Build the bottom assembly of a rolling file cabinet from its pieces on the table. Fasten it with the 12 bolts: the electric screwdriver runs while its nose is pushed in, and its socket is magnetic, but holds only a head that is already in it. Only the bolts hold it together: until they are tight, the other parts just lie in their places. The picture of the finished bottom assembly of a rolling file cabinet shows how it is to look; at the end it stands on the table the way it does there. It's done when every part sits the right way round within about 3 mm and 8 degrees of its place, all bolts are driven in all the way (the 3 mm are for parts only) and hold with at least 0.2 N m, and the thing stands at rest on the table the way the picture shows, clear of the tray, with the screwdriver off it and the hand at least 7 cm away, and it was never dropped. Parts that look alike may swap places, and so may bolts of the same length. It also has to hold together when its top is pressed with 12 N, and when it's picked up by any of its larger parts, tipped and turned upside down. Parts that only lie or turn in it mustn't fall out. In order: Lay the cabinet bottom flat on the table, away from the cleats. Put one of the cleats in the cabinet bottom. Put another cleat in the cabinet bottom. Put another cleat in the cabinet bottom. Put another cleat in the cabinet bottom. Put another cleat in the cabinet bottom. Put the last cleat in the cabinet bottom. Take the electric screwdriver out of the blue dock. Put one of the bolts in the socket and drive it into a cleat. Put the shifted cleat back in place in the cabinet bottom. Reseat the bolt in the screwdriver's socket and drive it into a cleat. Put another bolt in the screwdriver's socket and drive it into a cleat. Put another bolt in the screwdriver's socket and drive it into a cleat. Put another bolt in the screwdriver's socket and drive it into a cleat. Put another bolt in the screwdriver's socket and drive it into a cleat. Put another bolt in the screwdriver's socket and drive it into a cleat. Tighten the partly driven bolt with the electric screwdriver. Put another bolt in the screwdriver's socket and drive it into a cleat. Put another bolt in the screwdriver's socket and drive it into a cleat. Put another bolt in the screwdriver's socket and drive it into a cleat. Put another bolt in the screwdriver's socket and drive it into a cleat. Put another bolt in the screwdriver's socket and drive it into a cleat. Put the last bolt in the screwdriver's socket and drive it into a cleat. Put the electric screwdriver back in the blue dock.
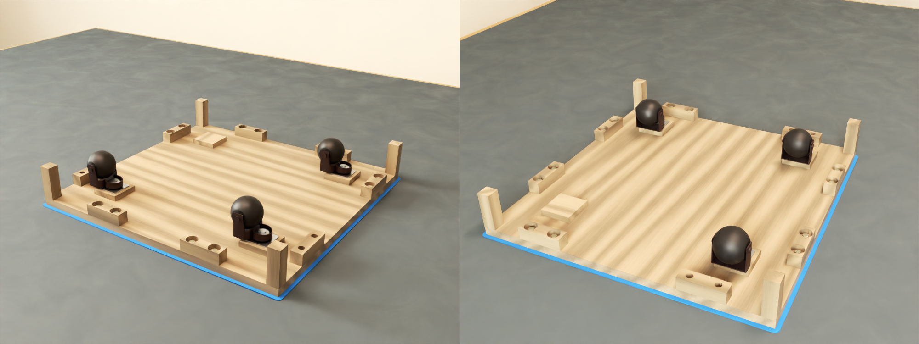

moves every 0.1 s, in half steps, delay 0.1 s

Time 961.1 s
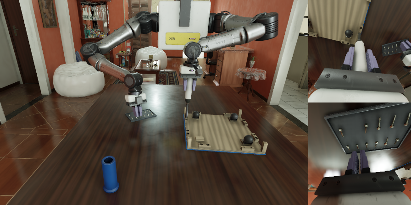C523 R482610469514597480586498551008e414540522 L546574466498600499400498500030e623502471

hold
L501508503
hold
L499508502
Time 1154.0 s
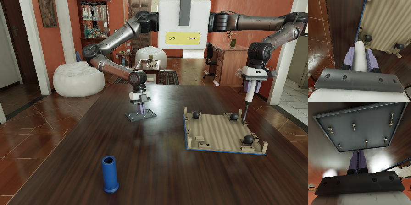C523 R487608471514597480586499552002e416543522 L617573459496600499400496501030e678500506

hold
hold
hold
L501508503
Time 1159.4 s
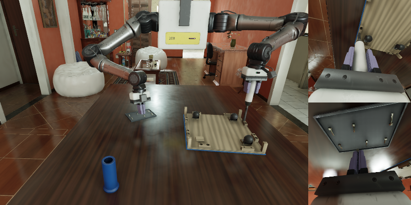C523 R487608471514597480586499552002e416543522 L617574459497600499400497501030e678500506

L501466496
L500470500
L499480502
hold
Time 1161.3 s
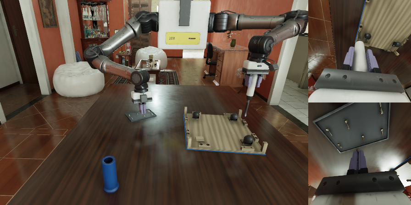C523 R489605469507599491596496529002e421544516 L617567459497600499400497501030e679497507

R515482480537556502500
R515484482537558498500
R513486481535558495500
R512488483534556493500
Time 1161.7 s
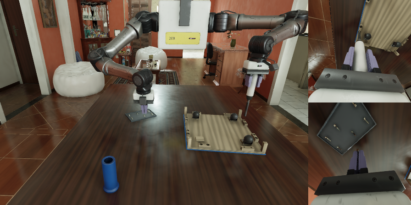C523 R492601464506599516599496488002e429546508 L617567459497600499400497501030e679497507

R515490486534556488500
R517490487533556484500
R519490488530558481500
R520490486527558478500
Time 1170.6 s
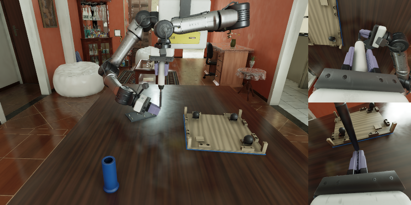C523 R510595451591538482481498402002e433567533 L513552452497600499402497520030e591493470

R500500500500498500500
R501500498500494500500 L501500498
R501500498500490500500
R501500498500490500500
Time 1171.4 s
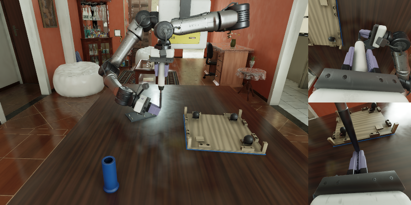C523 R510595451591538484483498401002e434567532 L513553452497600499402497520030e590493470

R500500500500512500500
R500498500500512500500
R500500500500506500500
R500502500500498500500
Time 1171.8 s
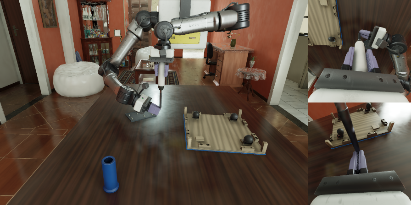C523 R510595452589538477475499403002e433568535 L513553452497600500402497520030e590493470

R499500497500492500500
R498500499500490500500
hold
hold
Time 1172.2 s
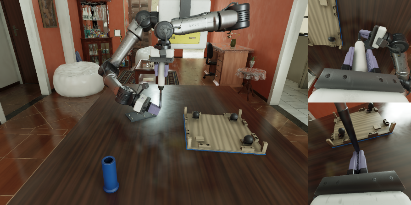C523 R509595451591538481480498402002e433568533 L513553452497600499402497520030e591493470

hold
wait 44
R501502498500500500515
R501502498500500500508
hold
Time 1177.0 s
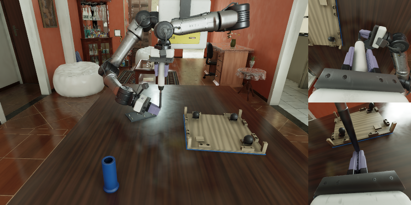C523 R509595451591538481480499402002e433568533 L513553452497600499402497520030e591493470

hold
hold
hold
R494498500
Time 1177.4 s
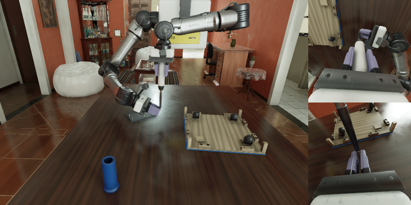C523 R509595451591538481480499402009e433568533 L513553452497600499402497520030e590493470

R473496504499498502500
R455496508500492506500
R451496513501476515500
R460494518500462525500 L506498500
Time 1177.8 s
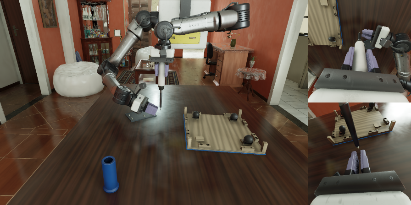C523 R505595452590540483483498402009e431566534 L513553452497600499402497520030e590493470

R470494519497450533500 L528498497500498500500
R475496523496446535500 L556498498
R475498523494444536500 L581498498500496500500e578488495
R475500523490444537500 L597498502500494500500
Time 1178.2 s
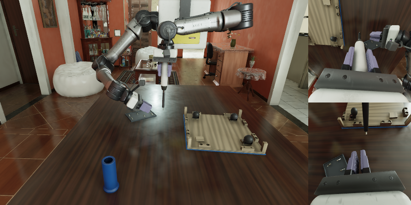C523 R498594457581558510515496401009e427558525 L518553452497600499402497519030e596493470

R474502521486444535500 L606498500500494500500
R476504519484444533500 L608500501501494498500e602492510
R478504520481444530500 L608496501501494498500
R480504521478444528500 L610496500502494501500
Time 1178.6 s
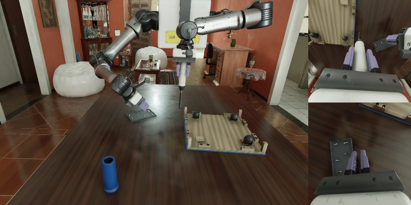C523 R493594461556577531552496415009e427551517 L539553452497600499401497516030e616491470

R480504523474444527500 L613496497502494501500e603492527
R482506521473446524500e492484493 L613500497500494500500
R482508521470446519500 L610500500501494498500e593492538
R482510521469446517500 L607504503501494498500
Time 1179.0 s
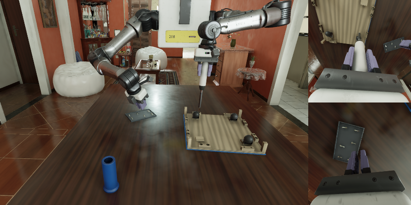C523 R489595466527591532582496442009e426547514 L561552452497600499401497511030e637489476

R483506524468446514500 L605498502500494500500
R484510522464444511500 L608502501500494500500
R485512525464444507500 L611502502500492500500e582498556
R485514526465446503500 L611500504
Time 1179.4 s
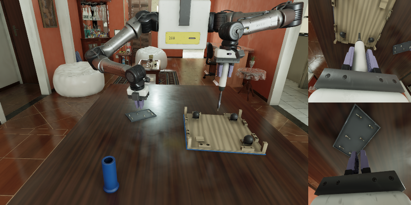C523 R486598471507599516598496479009e422545516 L584553452497600499400497507030e656490485

R486516529464446500500 L611498502500494500500
R488522528465448496500 L606504500501494498500
R491524526470454496500 L589510499501494498500
R493530519478464497500 L566524498500496500500
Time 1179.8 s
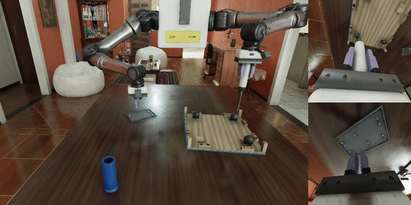C523 R482602478505600492598497519009e415541524 L606554453497600498400497502030e672491498

R497538509488480498500 L539544497e515516518
R499538502 L520558498
R502524501 L508556501
L503544503
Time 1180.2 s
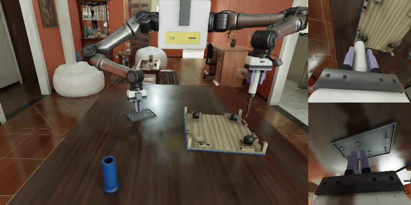C523 R481609480509598483594498535009e412543529 L616563452497600498400497501030e676494503

L501526503
R500500500
hold
hold
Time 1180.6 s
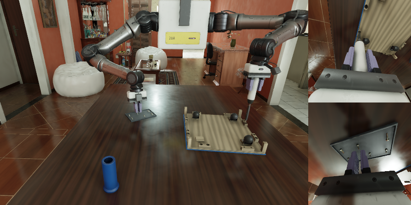C523 R481610480509598483594498535009e413543529 L616569453497600498400497501030e676497503

hold
hold
hold
hold
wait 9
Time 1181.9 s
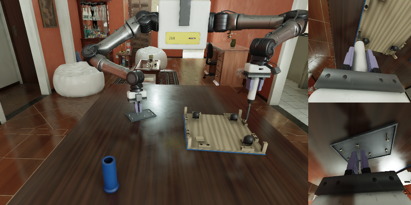C523 R481610480509598483594498535009e413543529 L616569453497600498400497501030e676497503

hold
hold
hold
hold
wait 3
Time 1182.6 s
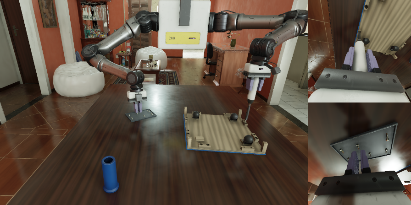C523 R481610480509598483594498535009e413543529 L616569453497600498400497501030e676497503

hold
hold
hold
hold
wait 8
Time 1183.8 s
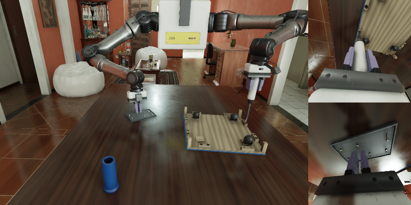C523 R481610480509598483594498535009e413543529 L616569453497600498400497501030e676497503

hold
hold
hold
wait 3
R499510497500498500500 L501502498
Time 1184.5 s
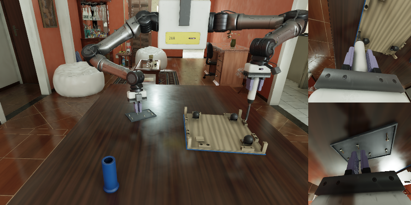C523 R481610480509598483594498535009e413543529 L616569453497600498400497501030e676497503

R499520497 L499508496
R500522500500498500500
R500516500
R502510501
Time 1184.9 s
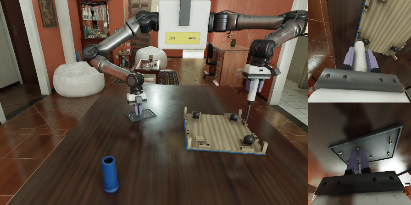C523 R481613480509598483593498536009e413544529 L616570452497600498400497501030e675498502

R503508499
hold
hold
R500502500498500499491
hold
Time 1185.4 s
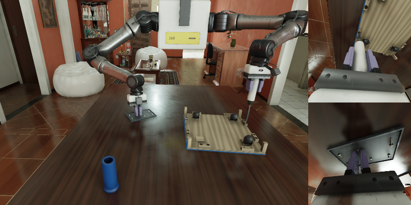C523 R481614480509598483593498536009e414545529 L616570452497600498400497501030e675498502

hold
hold
hold
hold
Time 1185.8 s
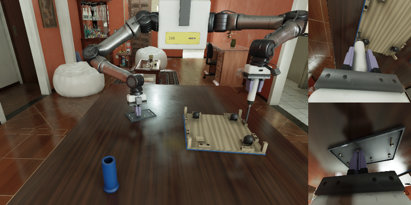C523 R481614480509598482593498536002e414545529 L616570452497600498400497501030e675498502

hold
hold
hold
hold
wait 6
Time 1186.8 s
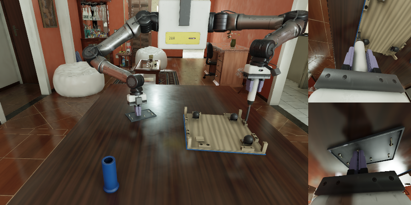C523 R481614480509598482593498536002e414545529 L616570452497600498400497501030e675498502

L503500499
hold
L502500501
L499500502
L499502502
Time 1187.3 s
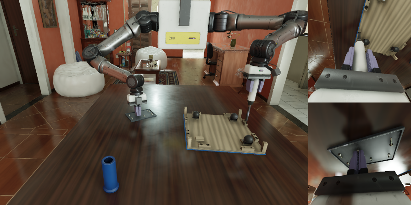C523 R481614480509598482593498536002e414545529 L616570452497600498400497501030e676498502

L500502500
hold
L501500498
L500502500
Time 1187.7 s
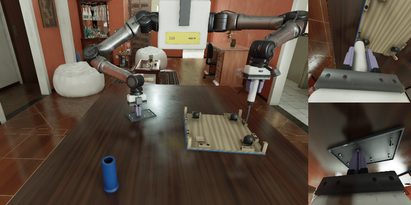C523 R481614480509598482593498536002e414545529 L616571452497600498400497501030e675498502

hold
hold
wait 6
R500498500
R500486500 L502502501
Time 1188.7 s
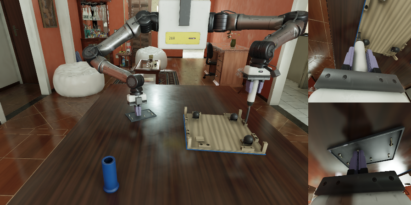C523 R481614480509598482593498536002e414545529 L616571452497600498400497501030e675498502

R500474500 L502504501
R500468500 L500504500
R498474499 L501502498
R499486497 L501502498
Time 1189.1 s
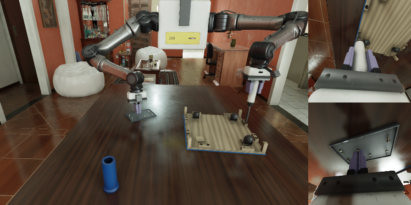C523 R481610480509598482593498536002e412543529 L617572453497600498400497501030e675499502

R501496498 L501502498
hold
hold
hold
